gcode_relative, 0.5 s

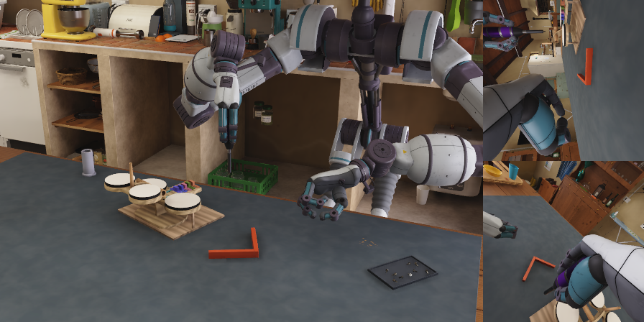R 690 -211 1040, -1 -2 -100, 94 34 -1, 25, tips 21 34 153, 33 80 154, 9 81 154. L 771 83 883, 86 9 -50, -19 97 -16, 0, tips 24 -45 133, 27 -72 136, 9 -54 92. Base. Camera 2017 472 1547, -84 -41 -37, -44 90 0

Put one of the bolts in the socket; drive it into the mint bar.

T1 G91 G1 X-33.4 Y-86.8 Z-40.6 A0.0 B0.0 C0.0 S10.7
T1 M100 (thumb) 0.4 0.0 0.0
T2 G91 G1 X-0.6 Y98.3 Z-19.6 A-2.7 B24.4 C3.1 S0.0
